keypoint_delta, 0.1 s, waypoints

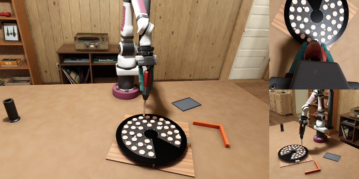R 66 327 661, 7 96 -25, -96 0 -29, 32. Camera 520, 2 46 89, 100 -4 0

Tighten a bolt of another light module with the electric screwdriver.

R499499499490500498514501504
